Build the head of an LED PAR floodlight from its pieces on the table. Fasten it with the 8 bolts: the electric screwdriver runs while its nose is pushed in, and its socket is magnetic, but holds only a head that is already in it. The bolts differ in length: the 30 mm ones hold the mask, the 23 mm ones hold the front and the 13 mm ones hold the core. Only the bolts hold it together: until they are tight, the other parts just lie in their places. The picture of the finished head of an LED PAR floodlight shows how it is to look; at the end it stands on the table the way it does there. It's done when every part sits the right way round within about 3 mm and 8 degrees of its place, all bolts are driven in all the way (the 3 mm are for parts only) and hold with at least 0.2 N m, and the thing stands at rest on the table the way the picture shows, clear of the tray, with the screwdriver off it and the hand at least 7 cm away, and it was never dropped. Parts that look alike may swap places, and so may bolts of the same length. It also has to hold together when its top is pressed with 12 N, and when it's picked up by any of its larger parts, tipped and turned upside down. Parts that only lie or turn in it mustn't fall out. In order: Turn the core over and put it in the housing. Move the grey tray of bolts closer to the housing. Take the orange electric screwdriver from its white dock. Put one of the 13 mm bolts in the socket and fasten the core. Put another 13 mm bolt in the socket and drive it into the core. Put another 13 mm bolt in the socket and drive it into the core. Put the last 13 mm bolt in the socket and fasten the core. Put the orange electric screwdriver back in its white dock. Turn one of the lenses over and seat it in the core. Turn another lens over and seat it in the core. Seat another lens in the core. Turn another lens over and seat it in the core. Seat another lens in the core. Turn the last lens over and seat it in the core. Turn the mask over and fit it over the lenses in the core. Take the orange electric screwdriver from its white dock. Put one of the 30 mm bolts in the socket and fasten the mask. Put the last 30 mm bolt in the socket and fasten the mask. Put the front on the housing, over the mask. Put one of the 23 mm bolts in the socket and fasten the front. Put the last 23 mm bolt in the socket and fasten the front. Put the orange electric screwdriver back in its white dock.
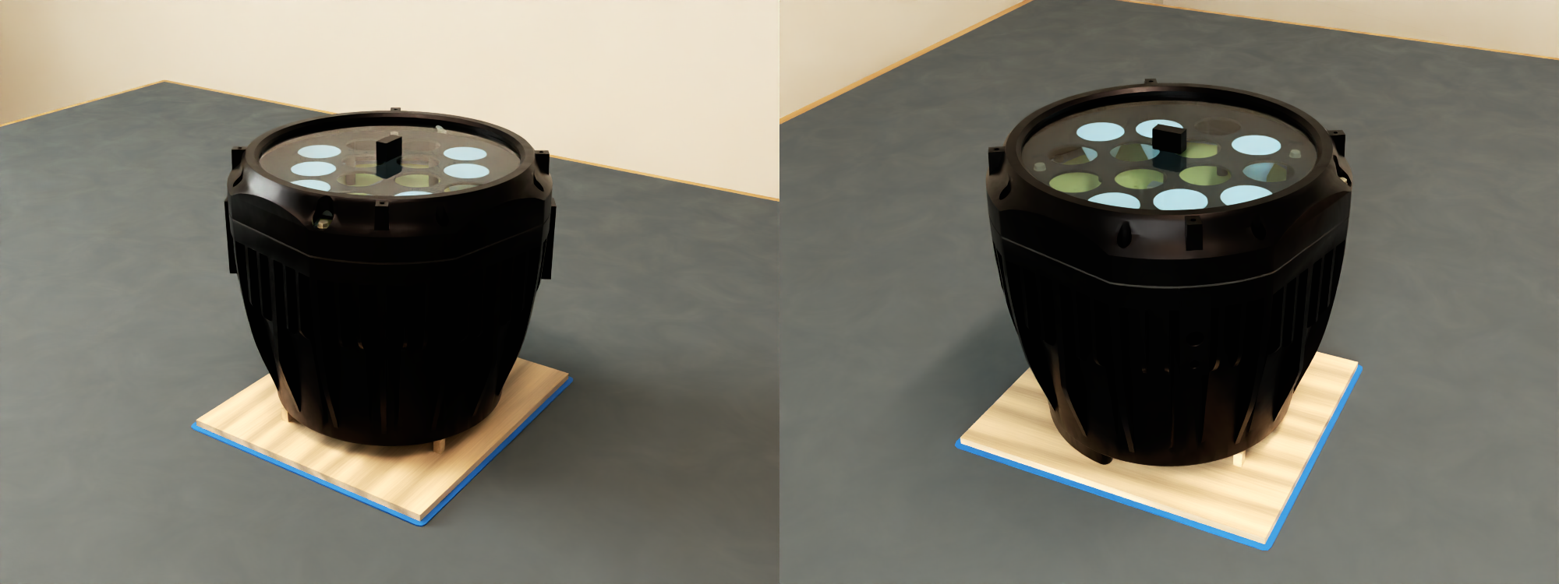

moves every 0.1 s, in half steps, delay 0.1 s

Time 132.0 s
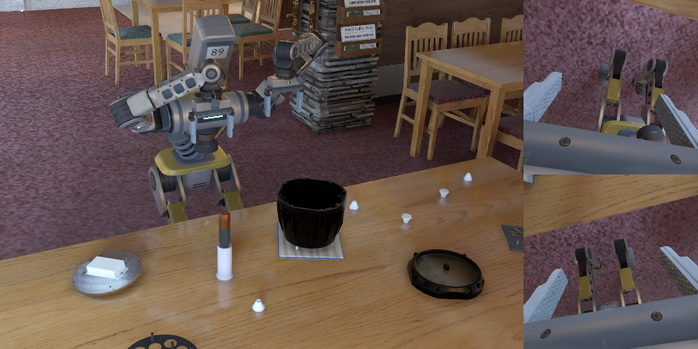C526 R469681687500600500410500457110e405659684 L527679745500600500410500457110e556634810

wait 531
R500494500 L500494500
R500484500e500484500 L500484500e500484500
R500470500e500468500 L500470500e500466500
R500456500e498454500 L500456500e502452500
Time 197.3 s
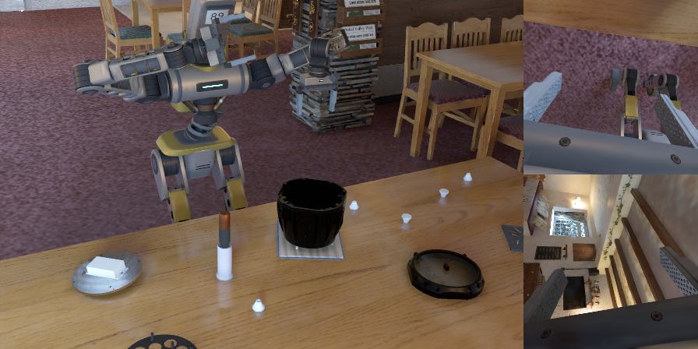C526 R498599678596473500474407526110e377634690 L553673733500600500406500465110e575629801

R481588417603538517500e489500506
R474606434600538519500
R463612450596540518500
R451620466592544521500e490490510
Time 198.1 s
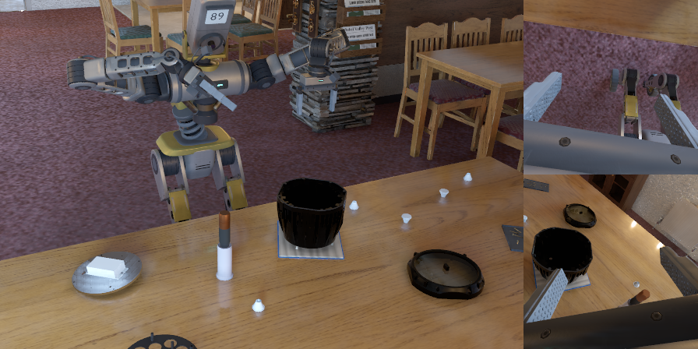C526 R481643655573546450472453417110e371632694 L553673733500600500406500465110e575629801

R411590520564548528500e492492511
R410576526558546529500
R411560530552544528500e492490511
R415548531546542527500
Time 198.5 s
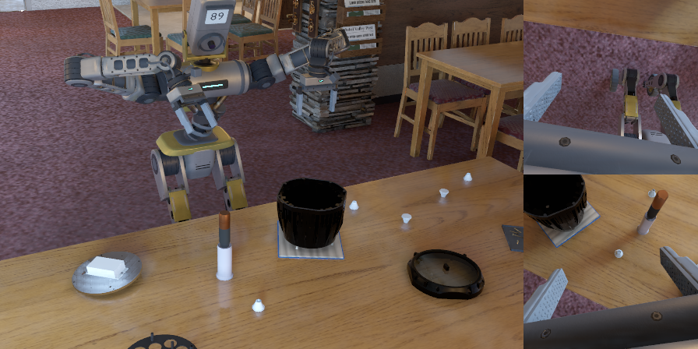C526 R460665660540583462444489418110e368631696 L553674733500600500406500465110e575629801

R419536532540538526500e492492511
R425528531536534523500
R435518531533530520500
R444512528527524519500e495494507
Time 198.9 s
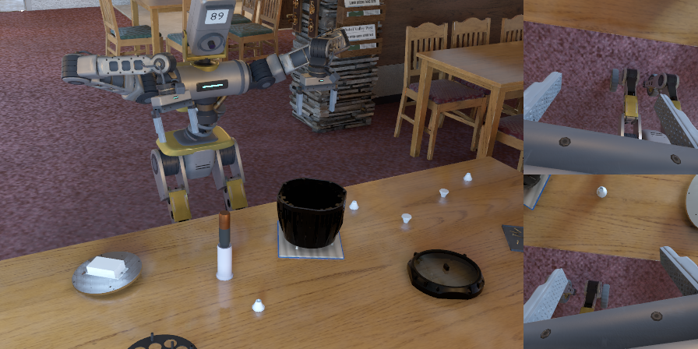C526 R443672668516597481424500434110e366630698 L553674733500600500406500465110e575629801

R453506524523520517500
R461504521520516514500
R472502517514514511500
R481500513509510508500
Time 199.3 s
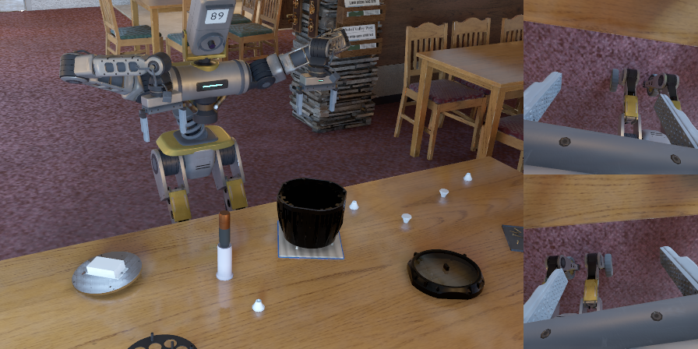C526 R434673672504600495416501445110e365630699 L553673733500600500406500465110e575629801

R488500508505504505500
hold
hold
hold
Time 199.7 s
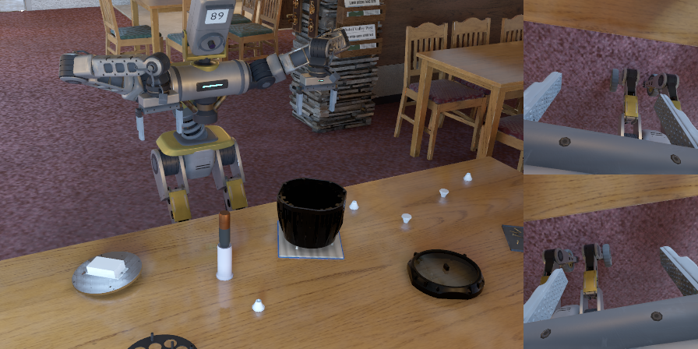C526 R431674674500600500414500449110e365630699 L553674733500600500406500465110e575629801

hold
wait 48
B505500500
B517500500
B532500500
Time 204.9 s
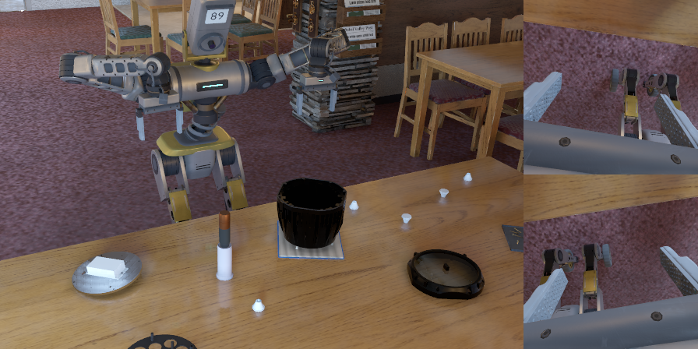C526 R432673673500600499414500449110e365630699 L554673732500600500406500465110e576629800

B546500500
B554500500
B558500500
B557500500
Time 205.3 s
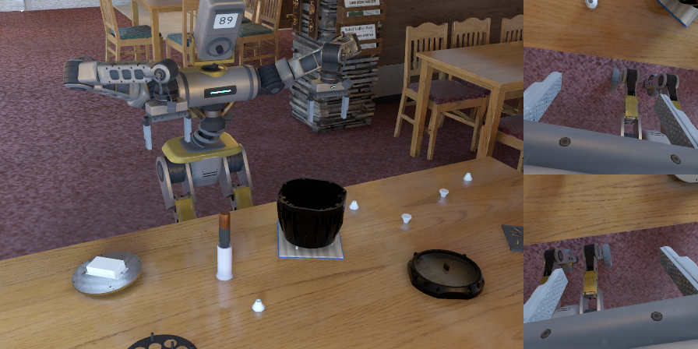C526 R441674655500600500414500449110e373630683 L563673713500600500406500465110e583629784

B552500500
B543500500
B530500500
B514500500
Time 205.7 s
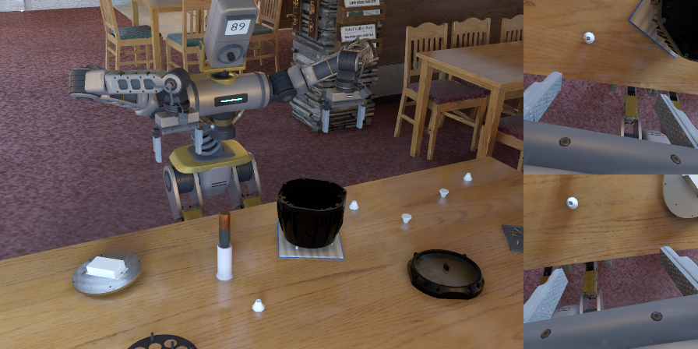C526 R450674635500600500414500449110e382630662 L572674694500600500406500465110e593629763

hold
hold
hold
hold
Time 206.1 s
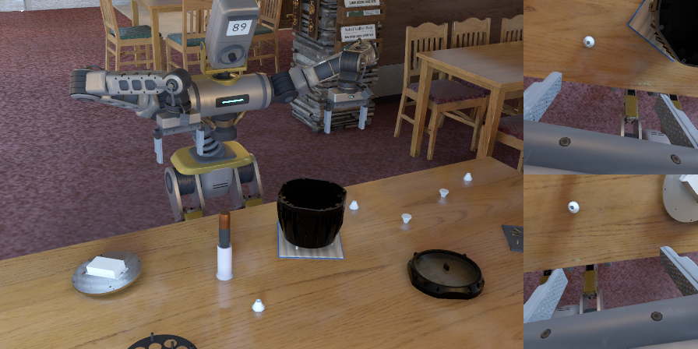C526 R451673634500600500414500449110e384630659 L573673693500600500406500465110e595629760

hold
hold
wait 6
R496504497500498500500
R491508492500496500500
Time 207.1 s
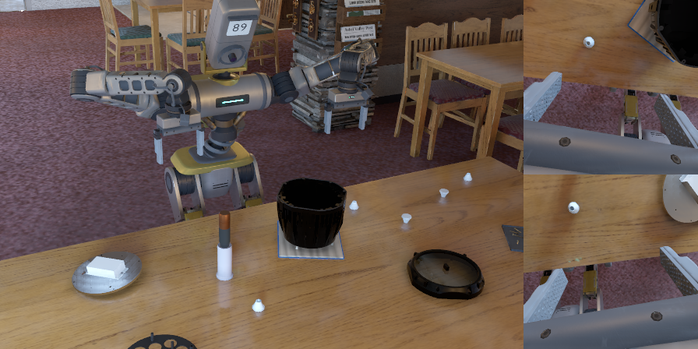C526 R451674634500600500414500449110e384630659 L573673692500600500406500465110e595629760

R481520484500494498500
R472530478500490498492
R461540470498484498500
R450550460499480496489
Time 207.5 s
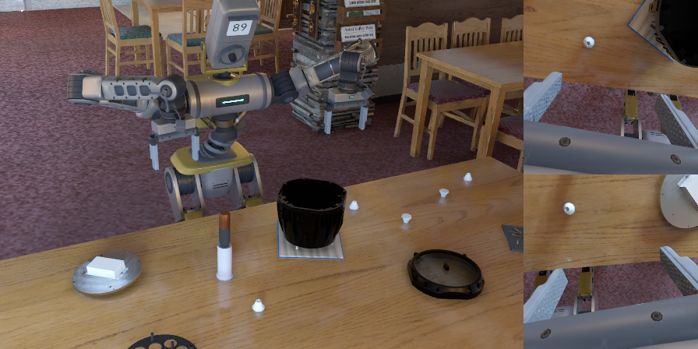C526 R446679630501600500418501443102e379636660 L573673692500600500406500465110e595629760

R445556455499480496500
R441560454499478496490
R442560452499476496500
R442560450499476496493
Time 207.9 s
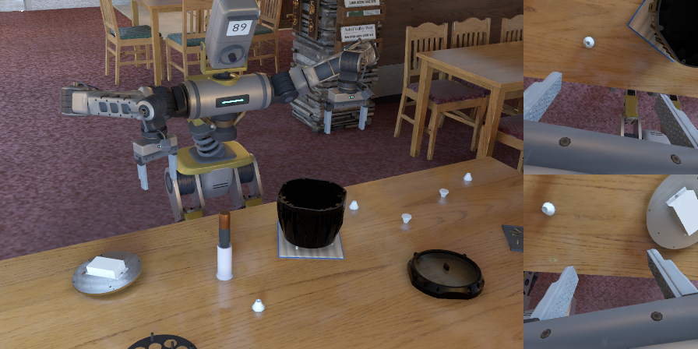C526 R434691620505600500428503431082e372646663 L573673692500600500406500465110e595629760

R442560450499478496500
R442560450499478496497
R440560450499476496500
R440560450499476496500
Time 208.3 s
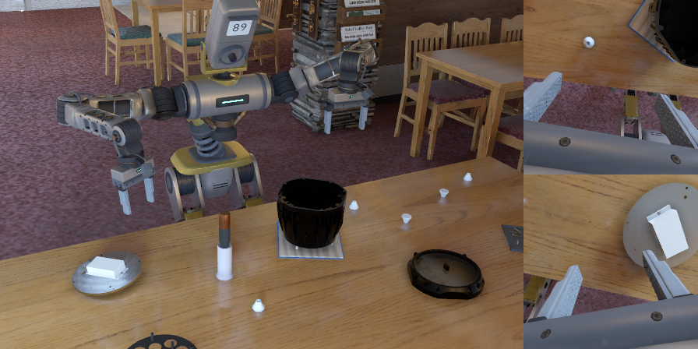C526 R423702611508600501439505421072e370651664 L573673692500600500406500465110e595629760

R442558452499478496500
R444558453498478498500
R451558458498480498500
R462554466498484498500
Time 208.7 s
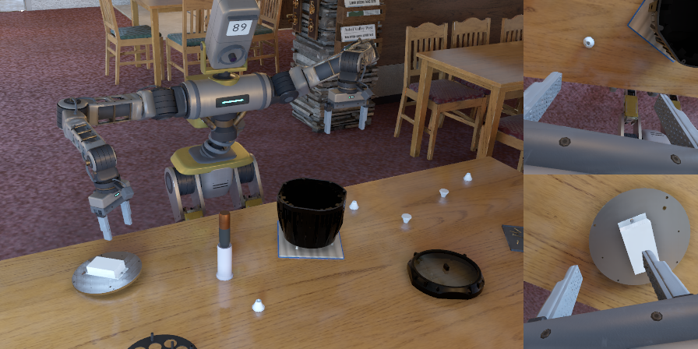C526 R408717599511599502456507410072e371655662 L573673692500600500406500465110e595629760

R472546474498488498500
R481538482498492498500
R490526490498496500500
R496516497
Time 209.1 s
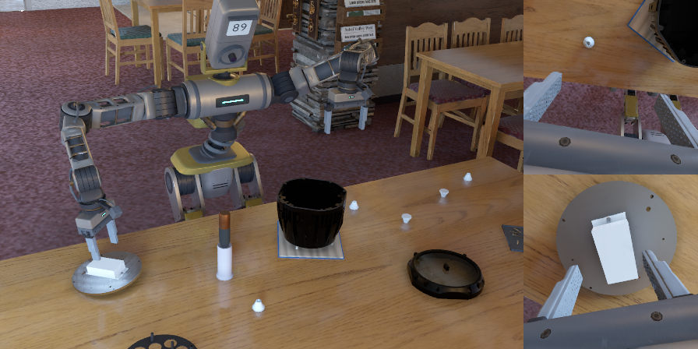C526 R403726595513599503463507407072e373656660 L573673692500600500406500465110e595629760

R500508502
R502504500500500500500
hold
hold
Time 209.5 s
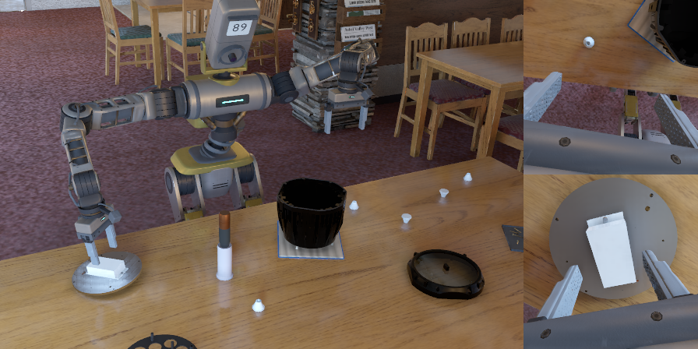C526 R403728594513599502464507407072e374656660 L573673692500600500406500465110e595629760

hold
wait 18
R498504502
R498512502
R496524499
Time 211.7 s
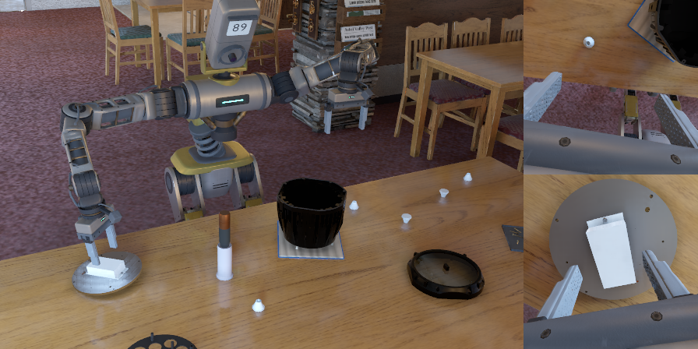C526 R403729594513599502464507407072e373657660 L573673692500600500406500465110e595629760

R496532499
R498532500
R500528500
R502524500
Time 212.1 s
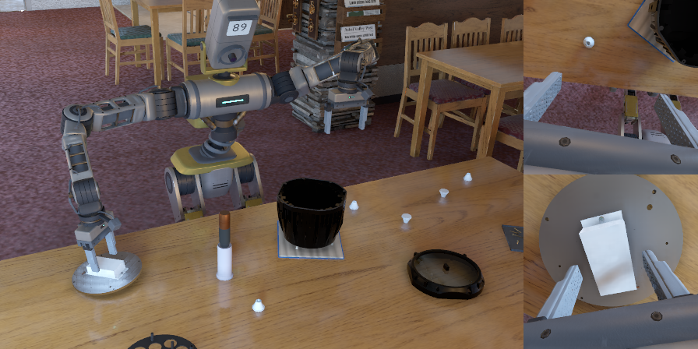C526 R402735594513599502464507407072e375658658 L573673692500600500406500465110e595629760

R504522503
R504518501
R502514500
Re498510502
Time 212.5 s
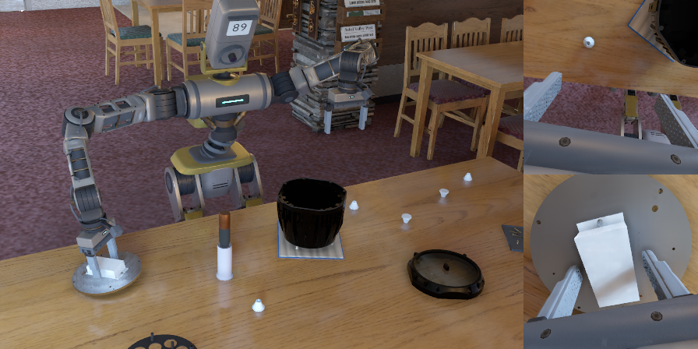C526 R403740595513599502464507407072e375659658 L573673692500600500406500465110e595629760

hold
R500500502
hold
hold
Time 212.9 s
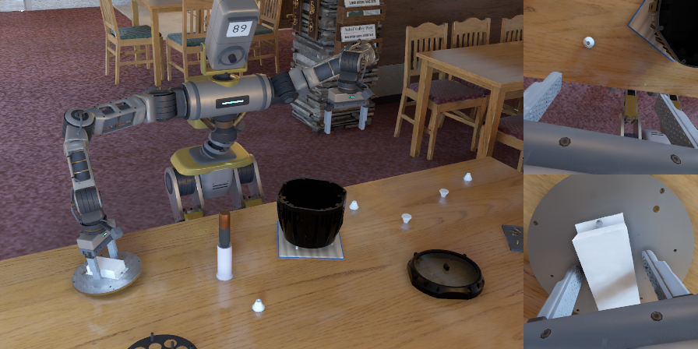C526 R403740595513599502464507407072e375661658 L573673692500600500406500465110e595630760

R500500500500500500460
R500500500500500500460
R500500500500500500460
R500500500500500500490
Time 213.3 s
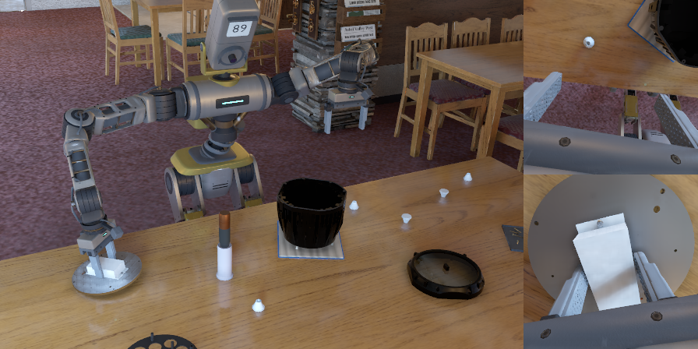C526 R403740595513599502464507407048e375660658 L573673692500600500406500465110e595630760

R500500500500500500490
R500500500500500500490
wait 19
R500498500 L498500498500500502500
R500494500 L493500495497500507500
R500484500 L485500491493500515491
R500468500 L476500485489498526500
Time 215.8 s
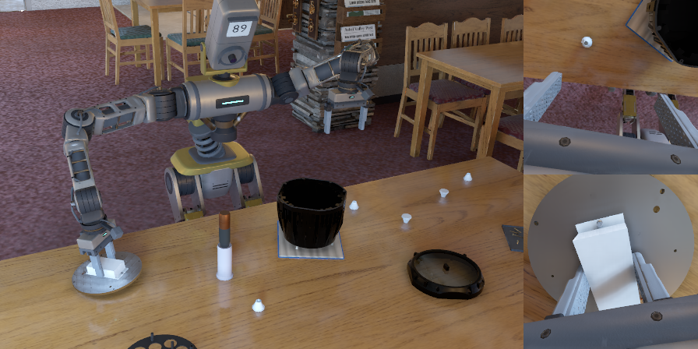C526 R403740595513599502464507407048e375660658 L572673692497600499406497465110e595630760

R506450501 L466500477483498537473
R513440505501500496500 L457498470477498547500e513528517
R522432510501498492500 L449494466476498554473
R534430516502498488500 L446490463473498558500
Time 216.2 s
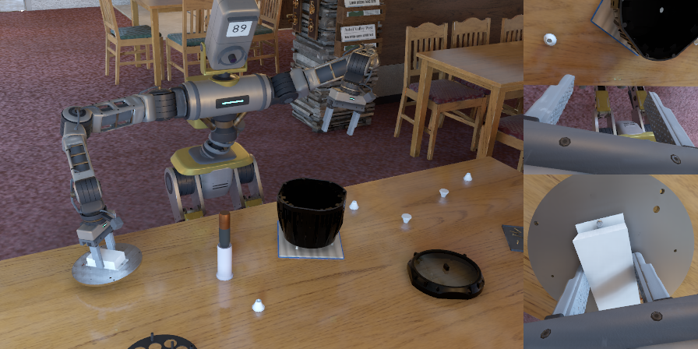C526 R405730595514599503464508407048e373658661 L563673686467593485413464467068e598637764

R546428525505496483500 L446490461472498560479
R561426534508496477500 L446488463472500562500
R572426540509496475500 L446488463472500562489
R581428546507496473500 L448486464472498562500
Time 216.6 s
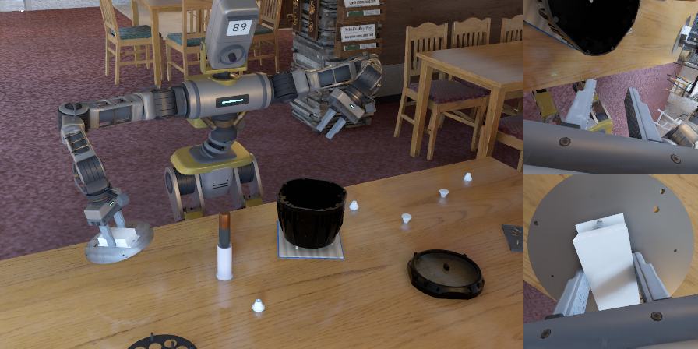C526 R413717600525596507467515407048e371657663 L553671679435570471435428476035e600644765

R575436545507496473500 L455486467476498554500
R559452533506496479500 L468490478480498541500
R544466525505496485500 L474494485486498530500e505542495
R539470522505498487500 L478496488489498524500e506558491
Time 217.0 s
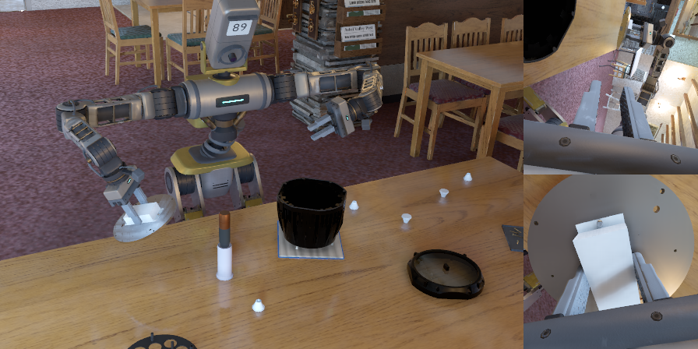C526 R430704610543589513474526407048e369656665 L543668671414531460470405491024e601655765

R538468523505498485500 L478496486489500524500e502566488
R552460528506496481500e500494502 L473494483487500526500
R569450535507496475500 L466494477487498528500e497576475
R584442542508496471500e505490495 L461494478490498522500
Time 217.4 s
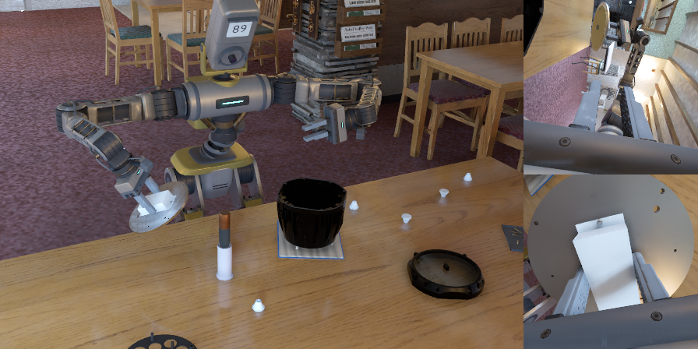C526 R438698614551584517479532408048e369657665 L538668668410514458486401498024e602665762

R589446547510494469500 L461498480495500515500e491554470
R591444548510494467500 L464496483497500507500
R590448550511494465500 L470502486
R590448550511494465500 L478500490e495516481
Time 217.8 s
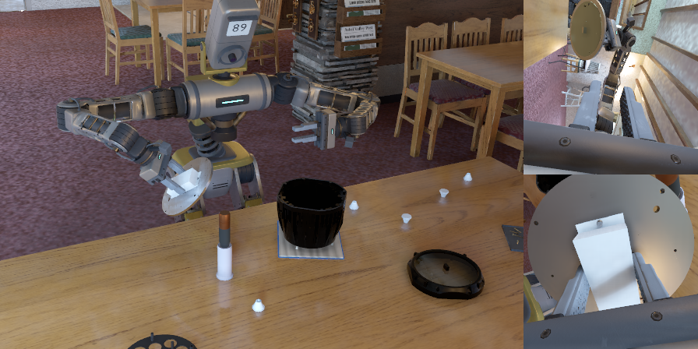C526 R457687624568569524491541409048e370655663 L530667664410501457498400503024e600676756

R592452552511494465500 L487500493
R594454552511494465500 L494500497500500502500
R596458555511494465500e525496476 L498500500
R596462553511496465500
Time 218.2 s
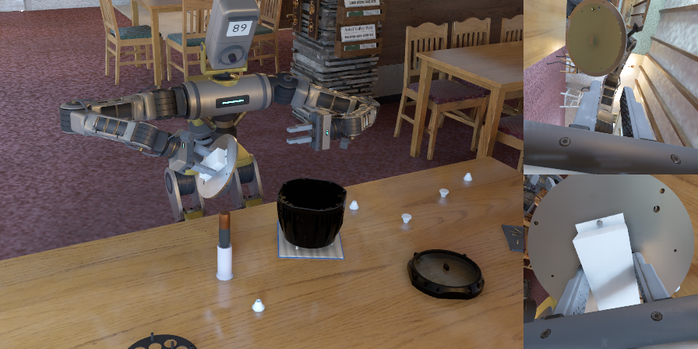C526 R480675637583545533508549413048e375654658 L527667662410500457499400503024e599679753

R596466553511496465500e537524464 L500500500
R592472552511494463500e542548461
R586482553511494463500e548562462
R579488547510496469500 Le498500502
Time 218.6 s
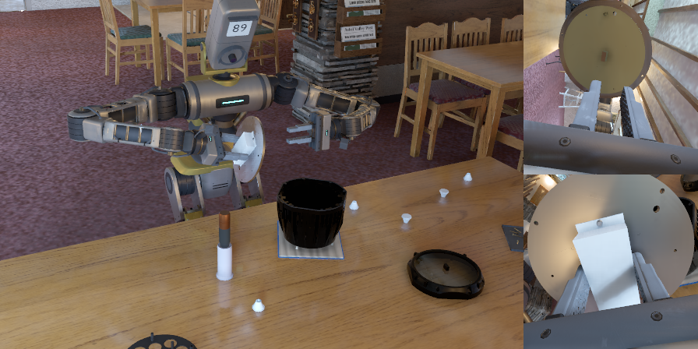C526 R498670647589523539522551417048e382659652 L527667662410500457499400503024e599679753

R566492539507496473500e551570475
R548494527504496478500
R532504516505498487500e530552493
R519498508503500493500
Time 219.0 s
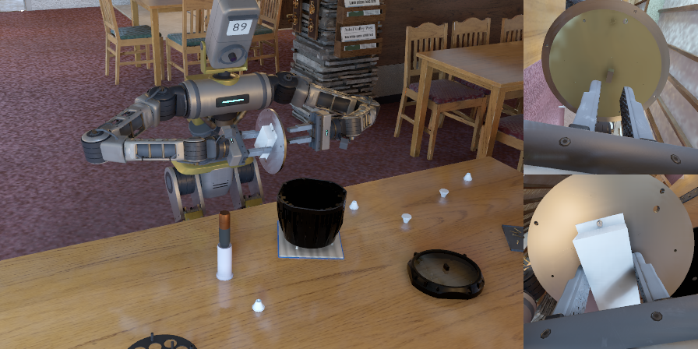C526 R513668656590503543536550421048e394674646 L527667662410500457499400503024e599679753

hold
hold
R500498500500500498500
hold
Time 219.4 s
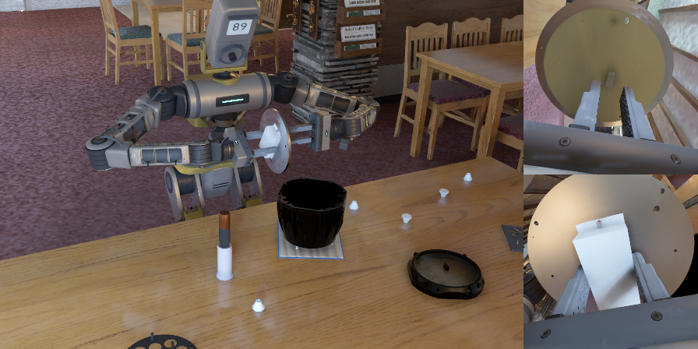C526 R515669656590501543537550422048e394675646 L527667662410500457499400503024e599679753

R500496502
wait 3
R500498500501500496500
hold
hold
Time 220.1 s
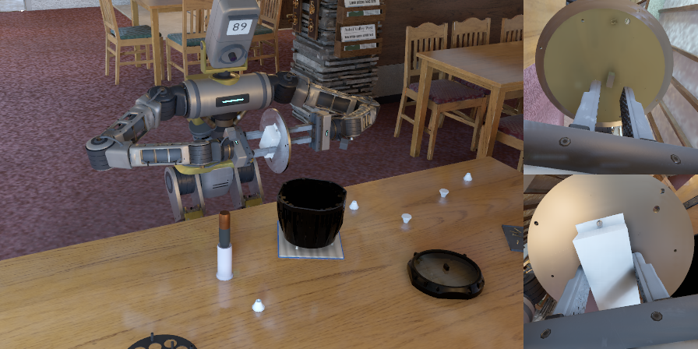C526 R515669656590500543537550422048e394676646 L527667662410500457499400503024e599678753

hold
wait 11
L494500499e499510496
L489500496
L481500492e493516482
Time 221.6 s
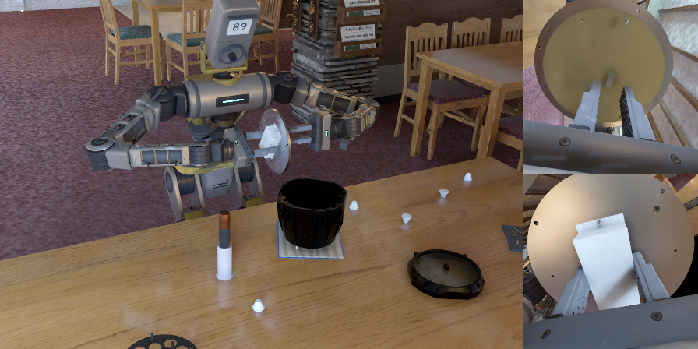C526 R515669656590500543537550422048e394676646 L526667662410500457499400503024e599679753

L476498489e490520478
L474500487e490522476
L474502487e490522476
L479500490
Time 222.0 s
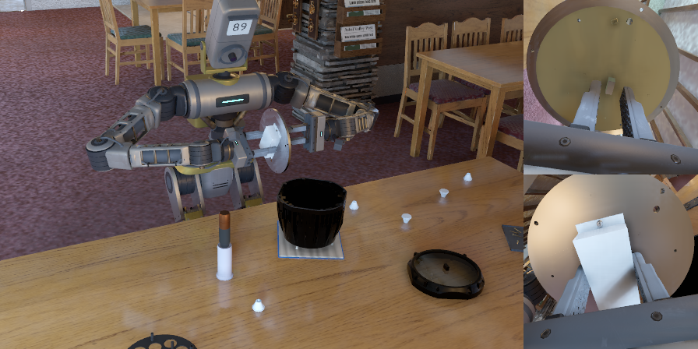C526 R515669656590500543537550422048e394676646 L521667660410500457499400503024e598683748

L485498495e492512486
hold
hold
hold
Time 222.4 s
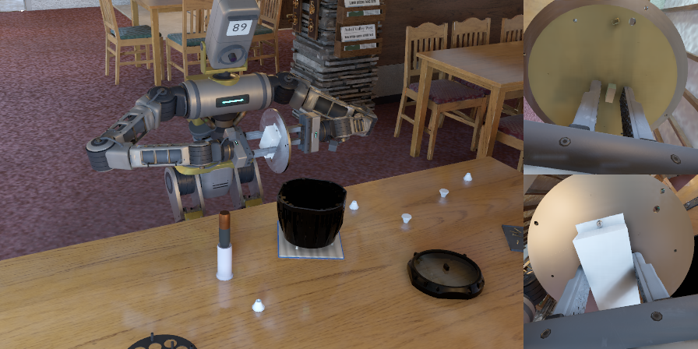C526 R515669656590500543537550422048e394676646 L518667658410500457499400503024e596686745

hold
hold
L500500500500500500476
hold
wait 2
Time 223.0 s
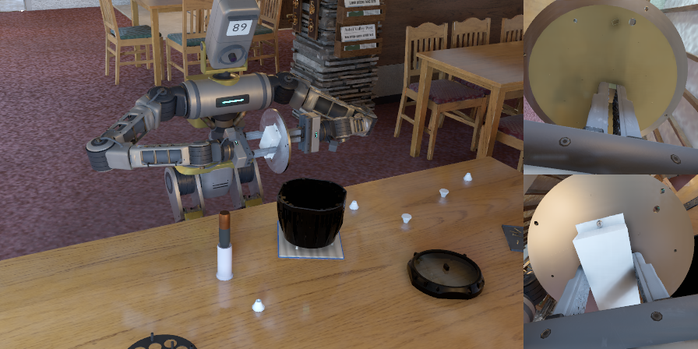C526 R515669656590500543537550422048e394676646 L518667658410500457499400503008e596686745

hold
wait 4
R500498502500500500523
hold
R500502500
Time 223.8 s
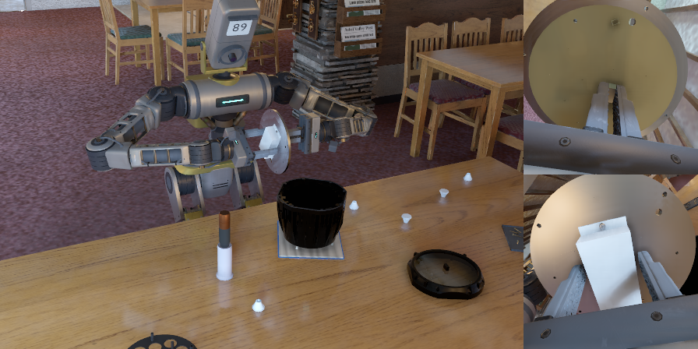C526 R515668656590500543537550422071e394676646 L518668658410501457498400502008e596686745

hold
hold
hold
hold
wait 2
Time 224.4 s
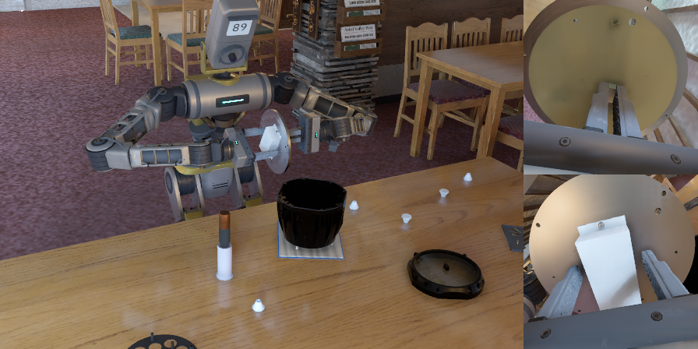C526 R515669656590500543537550422071e394676646 L518667658410501457498400503008e596686745

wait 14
L500496500
L504496501
R498500500 L509496504
R494500499 L515496509500500500500
R487500493e491508506 L522498510501500496500
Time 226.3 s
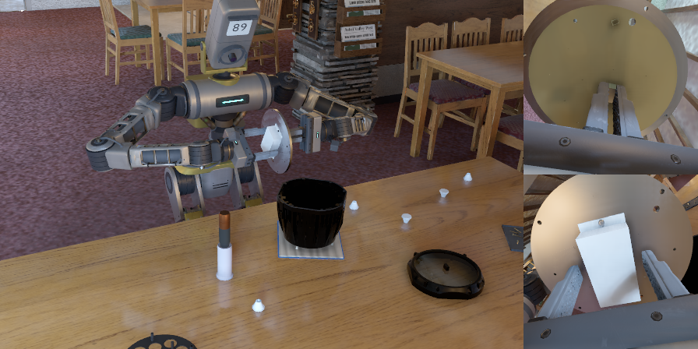C526 R514669656590500543537550422071e394676646 L520667658410501457498400503008e596686746

R478500490 L529500509501502492500
R464500483e474512518 L529502506503504482500
R455500481498500502500 L526504501505506472500
R453504477495498505500e472504519 L523508494507510463500
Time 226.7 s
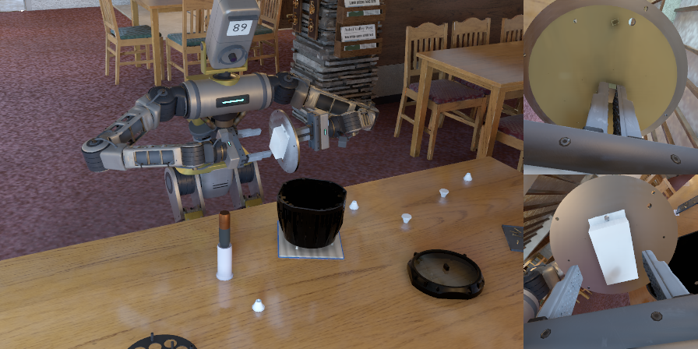C526 R507669653590500543537550421071e389678650 L526668660410515460483401499008e598680748

R462506475490498510506e482502511 L521512488511512453500
R478512476480498519500e498494500 L519516483512510447500
R495516481472496527516 L520518481512510445500
R515520486465494536500 L524520482512512445500
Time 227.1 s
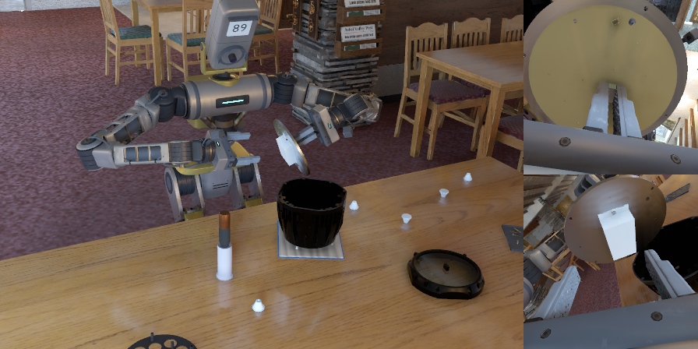C526 R502671648589514543533545417087e387678651 L530672657418548469451413494008e598672740

R529524489458494541508 L526524482513514443500
R535524488455492544500 L526526480511514443500
R533526488455492546504 L526528482511514443500
R533524486453494544500 L528532483513512443500
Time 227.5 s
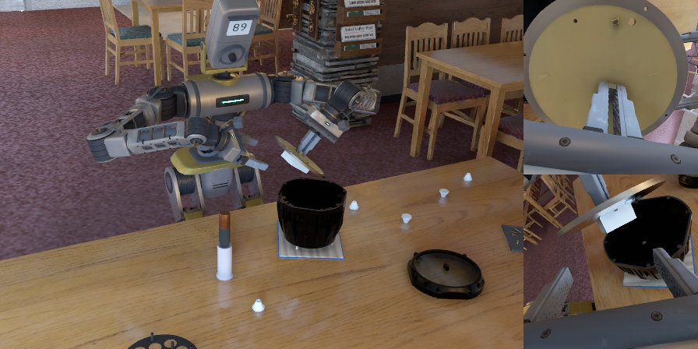C526 R508676645576553538527527408099e397668644 L536678653444581483418443494008e594660726

R531522486456494541500 L528532483513512443500e463454448
R525516488463496536500 L527534485512512447500
R518510491470496529500 L525538488511512453500
R513506494480498521500 L518542489509510463500
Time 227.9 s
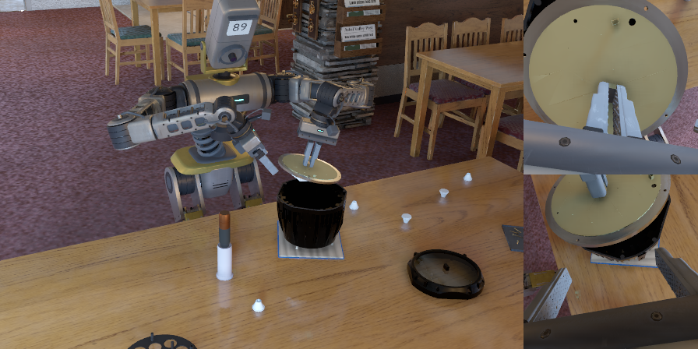C526 R514680642553583518527504404099e416655638 L542687650485599497401485499008e584650713

R509506498488498512500 L512542490506506471500
L507542495503504482500
L502540498502502490500
L500532500
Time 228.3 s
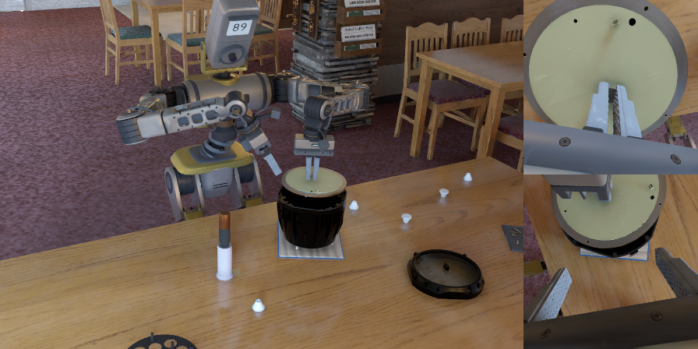C526 R516681642548586514527500404099e419652638 L544697648500600500400500502008e581652709

R500498500500500500500 L500522500
L500514500
R500500502 L500508502
hold
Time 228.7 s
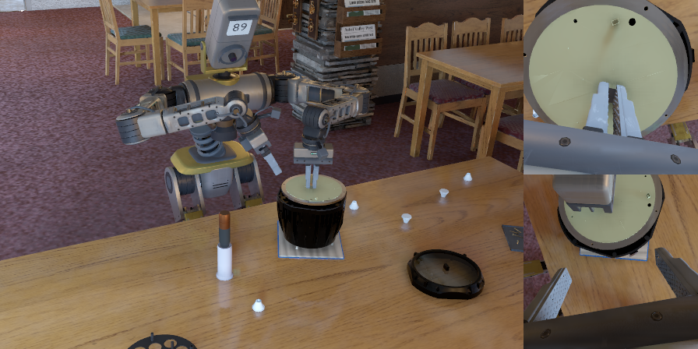C526 R516681642548587514527500404099e419652638 L544701648500600500400500502008e582654709

L500496500
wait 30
L498498502
hold
L498500502
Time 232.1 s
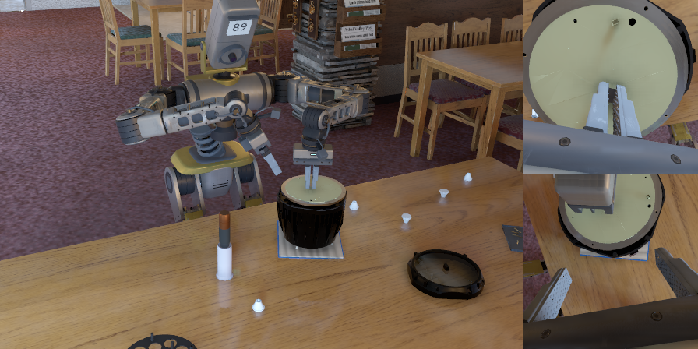C526 R516681642548586514527500404099e419652638 L544702648500600500400500502008e582655709

L496500501
hold
L498496500498500500500
hold
